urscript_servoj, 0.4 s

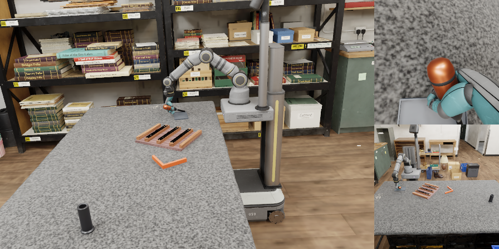R joints 2 45 -7 84 8 52 24, 510 -25 36, -50 38 -78, 64 -46 -62, 0, tips 13 34 102, 18 40 103, 5 36 102. Torso joints 494. Base. Camera 362 2037 743, 3 -93 -36, -100 -1 -6
servoj([0.0320, 0.7853, -0.1255, 1.4656, 0.1422, 0.9131, 0.4223])
rq_move(255)
set_thumb([0.013, 0.034, 0.102])
set_index([0.018, 0.040, 0.103])
set_middle([0.005, 0.036, 0.102])
set_torso([0.494])
set_base([0.000, 0.000, 0.0000])

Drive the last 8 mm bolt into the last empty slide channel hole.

servoj([0.0280, 0.7734, -0.1276, 1.4407, 0.1398, 0.9468, 0.4295])
set_thumb([0.011, 0.052, 0.094])
set_index([0.016, 0.025, 0.095])
set_middle([0.004, 0.033, 0.100])
